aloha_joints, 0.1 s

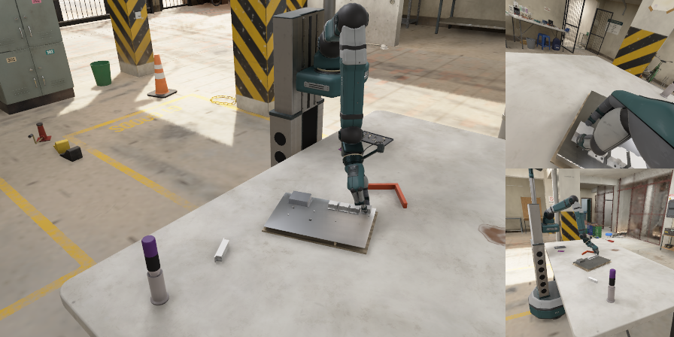R joints 51 60 110 -33 32, 435 -416 50, 36 6 -93, 24 -97 3, 7, tips 16 30 124, 16 60 126, 7 44 65. Torso joints 716. Base. Camera 890 -1503 815, -57 67 -48, 78 63 -4
[0.892, 1.045, 1.912, -0.574, 0.563, 0.07, 0.016, 0.030, 0.124, 0.016, 0.060, 0.126, 0.007, 0.044, 0.065, 0.716, 0.000, 0.000, 0.000]

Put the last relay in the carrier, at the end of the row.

[0.889, 1.052, 1.912, -0.580, 0.565, 0.00, 0.016, 0.036, 0.123, 0.016, 0.054, 0.123, 0.007, 0.044, 0.065, 0.716, 0.000, 0.000, 0.000]
